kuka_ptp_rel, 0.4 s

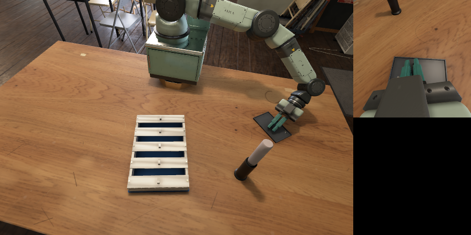R joints -93 93 -37 43 -3 75 124, 240 490 21, 61 -47 -64, -61 -79 0, 11. Camera 777 154 651, -61 -11 -79, -22 97 4

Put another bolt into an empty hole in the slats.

PTP_REL {A1 -0.14, A2 0.06, A3 -0.07, A4 0.02, A5 -0.03, A6 0.04, A7 0.19}
GRIP(0.0)
